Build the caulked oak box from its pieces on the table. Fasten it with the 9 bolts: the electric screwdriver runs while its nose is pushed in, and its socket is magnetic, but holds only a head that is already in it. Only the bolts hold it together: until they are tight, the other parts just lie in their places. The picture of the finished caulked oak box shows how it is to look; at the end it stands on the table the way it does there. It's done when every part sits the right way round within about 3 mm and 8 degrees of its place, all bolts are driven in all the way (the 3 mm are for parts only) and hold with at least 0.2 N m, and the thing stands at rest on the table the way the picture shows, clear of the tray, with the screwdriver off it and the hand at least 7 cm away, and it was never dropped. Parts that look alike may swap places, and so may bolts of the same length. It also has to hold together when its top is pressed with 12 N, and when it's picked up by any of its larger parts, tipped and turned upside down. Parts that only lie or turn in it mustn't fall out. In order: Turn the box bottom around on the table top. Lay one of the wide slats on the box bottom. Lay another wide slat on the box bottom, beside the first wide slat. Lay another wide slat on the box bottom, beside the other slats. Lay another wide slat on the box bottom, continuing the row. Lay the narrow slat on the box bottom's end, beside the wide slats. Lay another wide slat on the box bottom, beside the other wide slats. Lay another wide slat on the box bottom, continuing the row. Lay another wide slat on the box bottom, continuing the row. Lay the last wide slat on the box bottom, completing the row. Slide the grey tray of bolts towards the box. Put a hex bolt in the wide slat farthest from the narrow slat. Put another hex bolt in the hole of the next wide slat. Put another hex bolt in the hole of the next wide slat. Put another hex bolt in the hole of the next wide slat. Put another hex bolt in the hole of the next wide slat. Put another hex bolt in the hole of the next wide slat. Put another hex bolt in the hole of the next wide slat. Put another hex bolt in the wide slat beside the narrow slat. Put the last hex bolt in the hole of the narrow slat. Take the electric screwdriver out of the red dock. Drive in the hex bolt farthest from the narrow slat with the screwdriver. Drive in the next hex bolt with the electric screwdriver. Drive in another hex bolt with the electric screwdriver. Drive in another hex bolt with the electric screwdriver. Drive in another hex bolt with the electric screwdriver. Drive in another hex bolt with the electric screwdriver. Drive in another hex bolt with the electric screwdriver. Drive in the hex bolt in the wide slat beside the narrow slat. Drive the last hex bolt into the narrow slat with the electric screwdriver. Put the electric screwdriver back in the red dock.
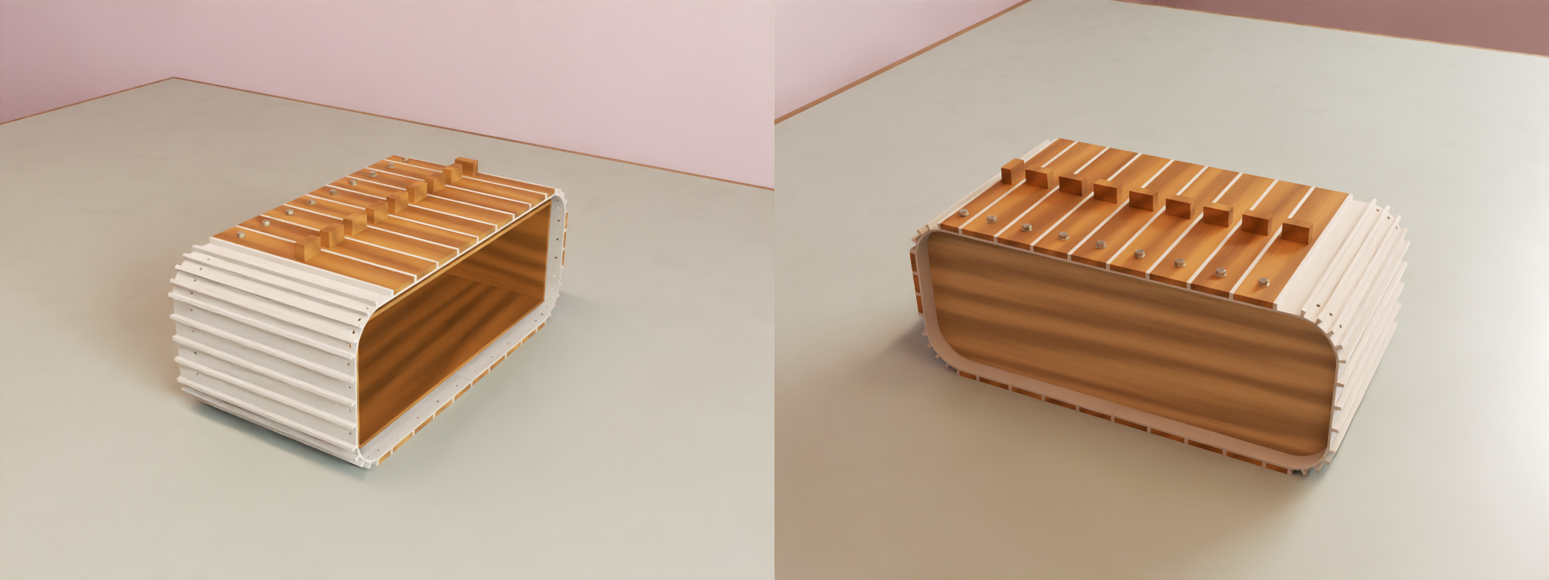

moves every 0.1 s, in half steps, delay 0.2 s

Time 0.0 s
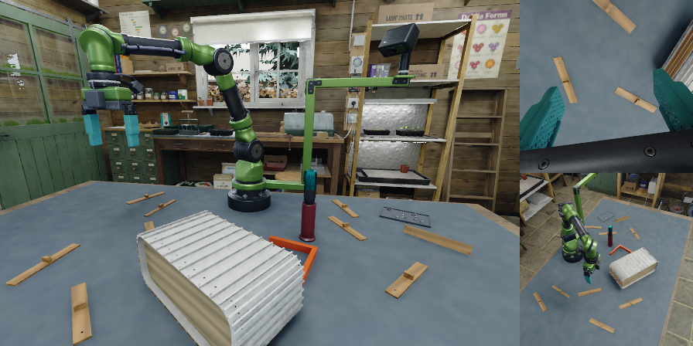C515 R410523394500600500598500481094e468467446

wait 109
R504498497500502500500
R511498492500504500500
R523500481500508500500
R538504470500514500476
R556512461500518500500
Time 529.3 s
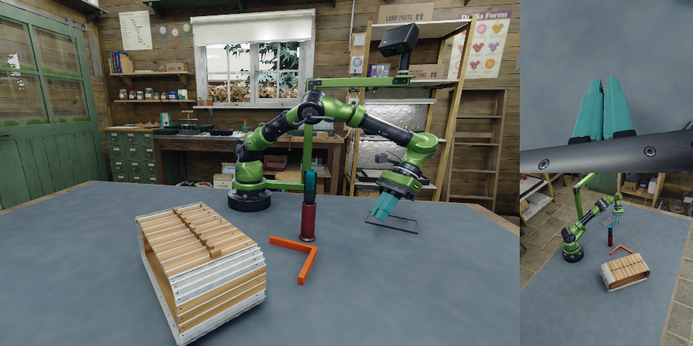C515 R575572393446583484472500596005e533497418

R402474454496506521500
R403476457496506521500
R402476459495506522500
R406478461495506522500
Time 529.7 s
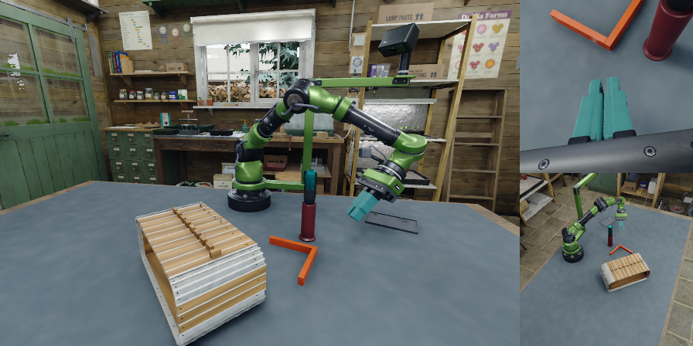C515 R553567383434573484477500597005e524491416

R408480460496504521500
R406480463495504522500e471488496
R400476467495506522500
R398478466494506524500
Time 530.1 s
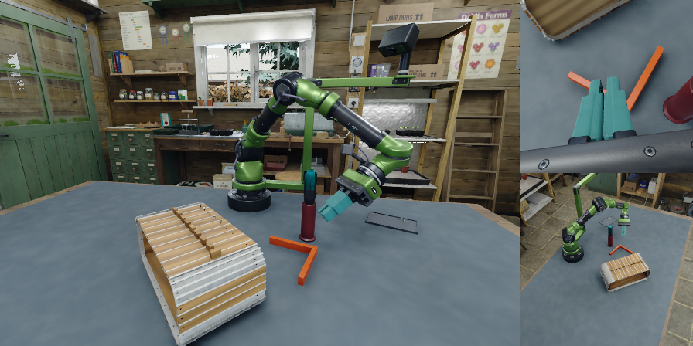C515 R532562374422561485481500598005e518487416

R398482466495506527500
R402482468496506529500
R405480471495506531500
R406482472496506534500e492512485
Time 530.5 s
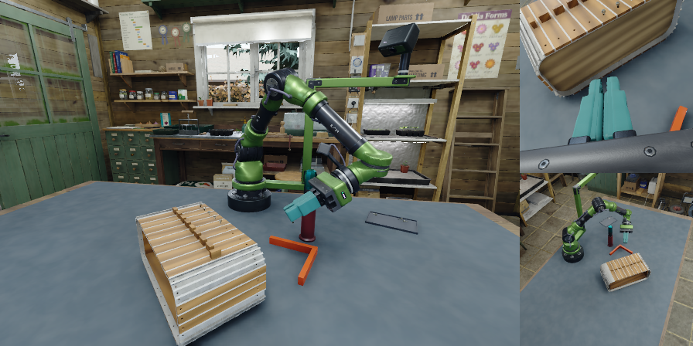C515 R509557367411544487486500599005e514485415

R408482473496506538500
R421486478496506538500
R443490484496506534500
R464496491498504526500
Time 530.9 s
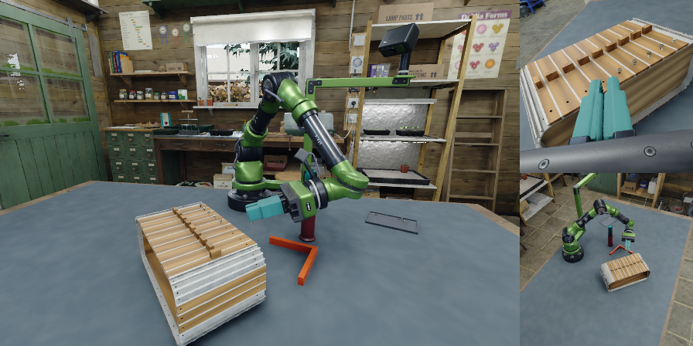C515 R488553360402518491491500600005e514490411

R479500496498502517500
R492500498498500508500
hold
hold
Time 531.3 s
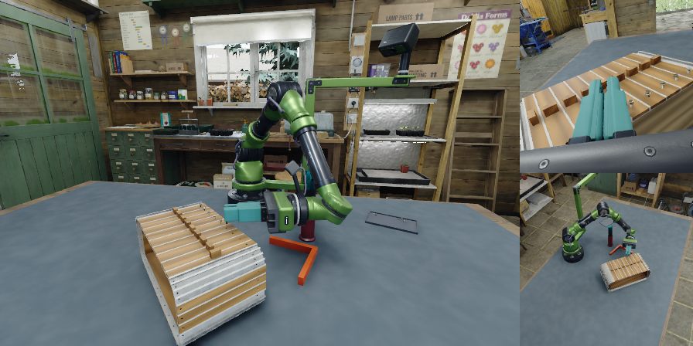C515 R481552359400500493493500600005e516494409

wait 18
R500502500
R502504501
hold
hold
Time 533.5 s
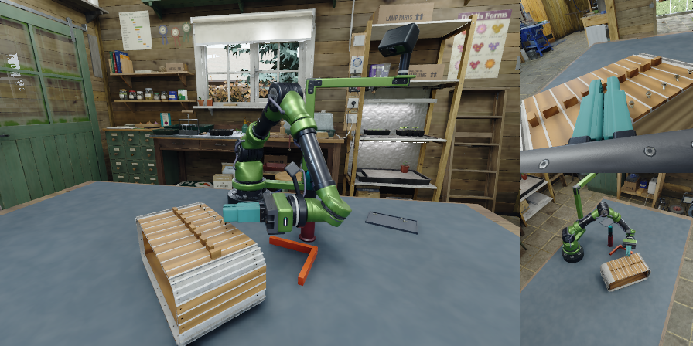C515 R481553359400500493493500600005e516494409

R501500498
hold
hold
hold
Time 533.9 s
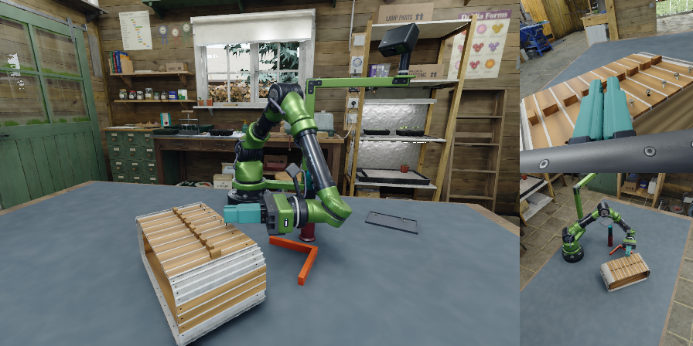C515 R481553359400500493493500600005e516494409

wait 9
R500502500502500501500
R500504500505500498500
R500506500506500496500
R498506499
R498506499
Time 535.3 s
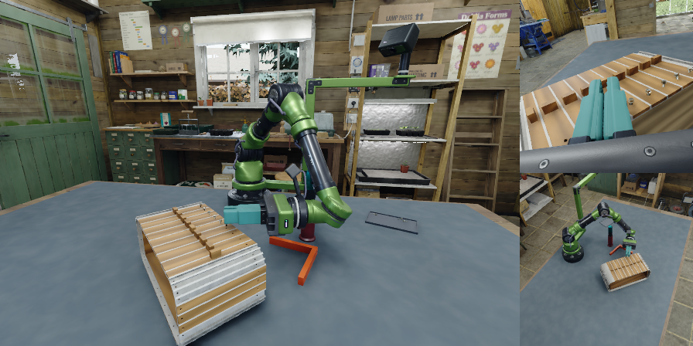C515 R481554358400502493493497600005e516494409

R500504500
R501504498
hold
R499502497
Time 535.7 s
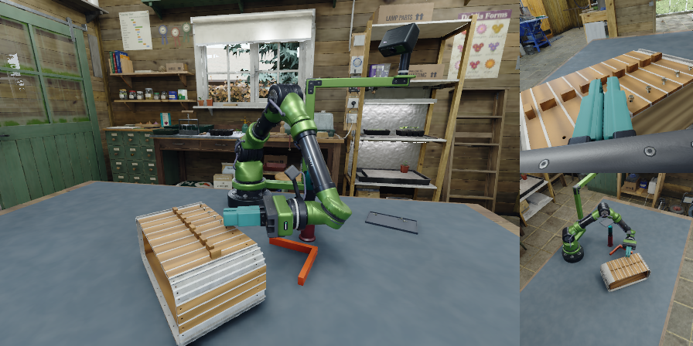C515 R481555358400502493493497600005e516495408

R501502498
R502502501
R503502504
hold
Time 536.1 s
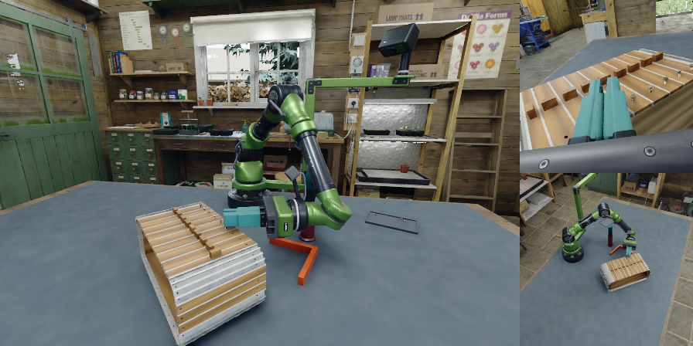C515 R481555358400502493493497600005e516495408

R500502504
R499502506
R496502503
hold
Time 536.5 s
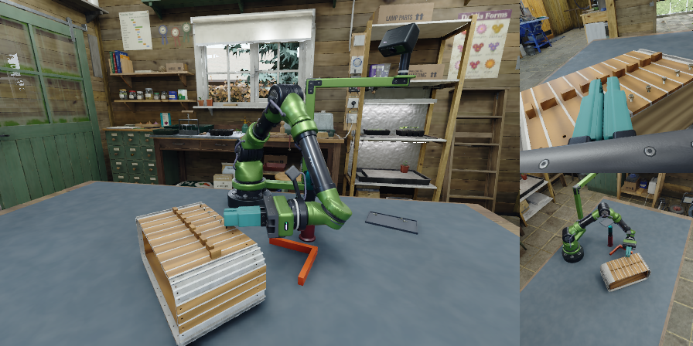C515 R481555359400502493493497600005e516495408

R497502496
R498502495
R500498496
R502498496
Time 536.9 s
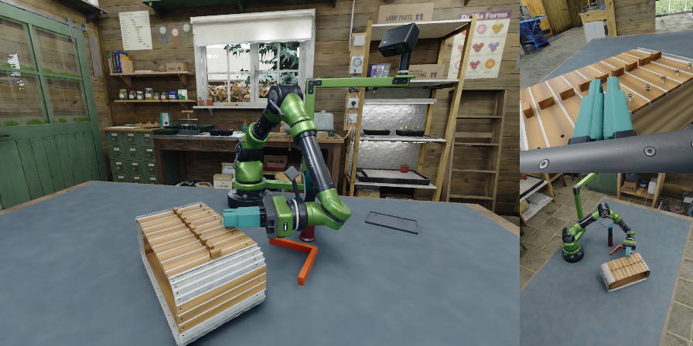C515 R481555358400502494494497600005e516495408

R503500499
R502500501
R502500501500498500500
hold
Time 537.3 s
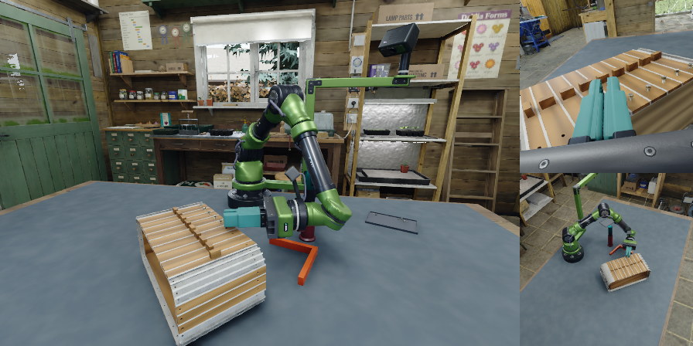C515 R481555358400502493493497600005e516495408

hold
hold
hold
hold
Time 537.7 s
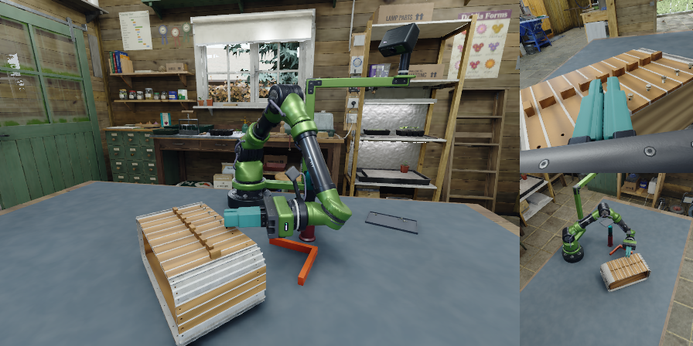C515 R481555358400502493493497600005e516495408

R500502500
R500504500497502501500e496506494
R501506503495502502500
R501506503495500502514
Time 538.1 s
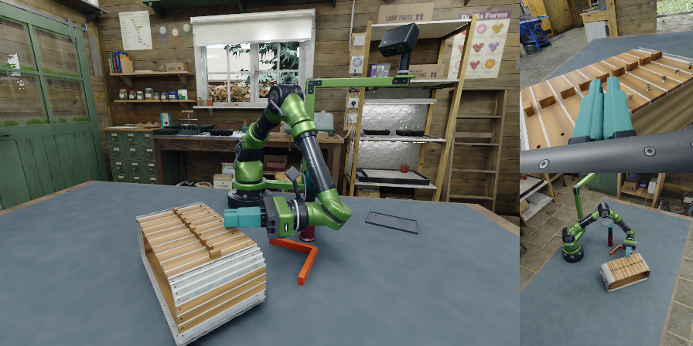C515 R481556358400501493493498600005e516496408

R500504500496500503507
hold
hold
hold
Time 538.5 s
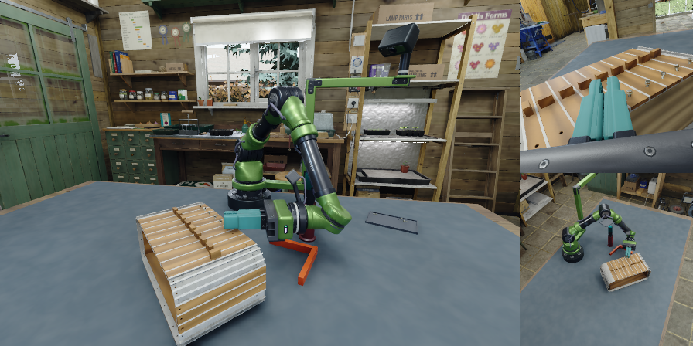C515 R481556359400500494494500600005e517497407

hold
hold
hold
hold
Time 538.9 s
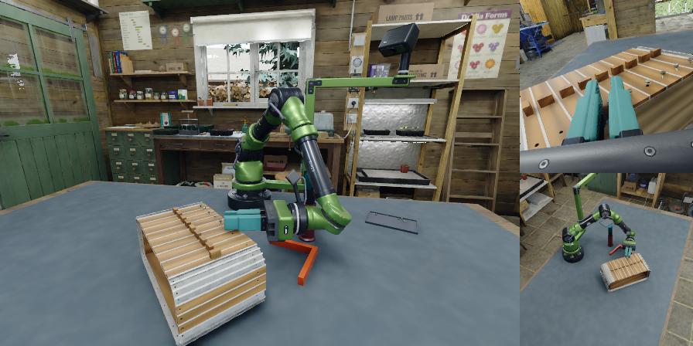C515 R481556359400500494494500600012e517497407

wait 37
R500496500
R501492498
R504484500500500496500
R509478500500498491500
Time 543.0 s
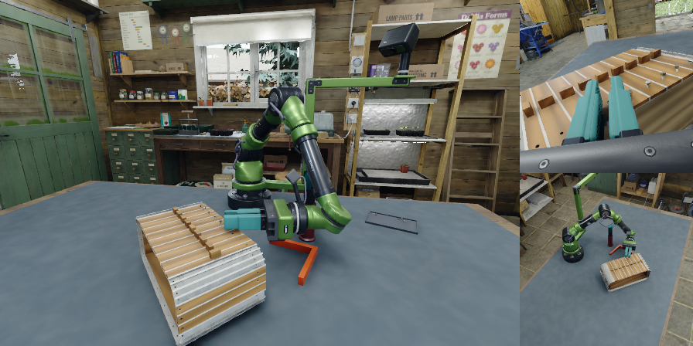C515 R481556359400500494494500600012e517496407

R521472502503494481500
R537468503504490471500
R558468509504486462500
R575472516507482456500
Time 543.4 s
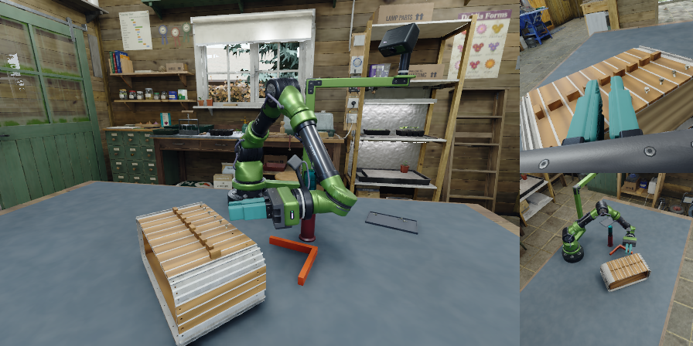C515 R486550359402514489489500599012e513488413

R585478523508480457500e470450545
R592486527509478460512
R594492532509478464500
R594496539509478469500
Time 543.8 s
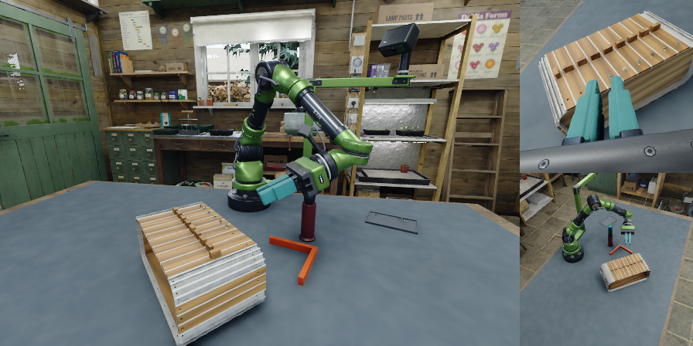C515 R505545364414546477474500597012e508477423

R595500542510478471500
R594504544511478474500
R591508546512476477500
R589512550513476480500
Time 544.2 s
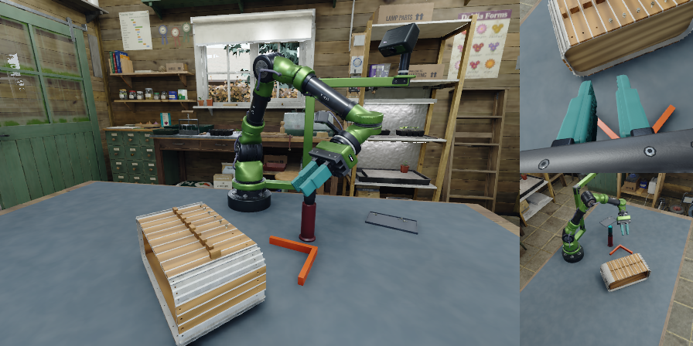C515 R526544373431565468458500591024e507472430

R586518551512476481500
R585522550511476483500e508504497
R583524554513474484500
R582526555513474484500
